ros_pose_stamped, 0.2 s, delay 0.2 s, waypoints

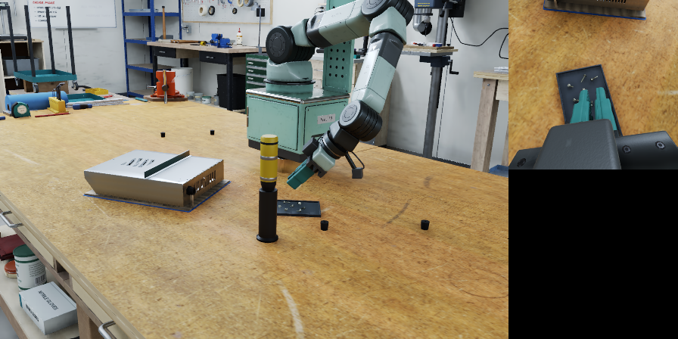R 270 285 834, 30 -61 -73, -75 -63 21, 10. Camera 1094 1133 1217, -61 -74 -29, -78 63 1
pose: {position: {x: 0.2698, y: 0.2852, z: 0.8344}, orientation: {x: 0.858, y: -0.361, z: 0.278, w: 0.239}}
gripper: {position: 0.0103}

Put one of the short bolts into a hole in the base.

pose: {position: {x: 0.2692, y: 0.2813, z: 0.8112}, orientation: {x: 0.763, y: -0.504, z: 0.331, w: 0.233}}
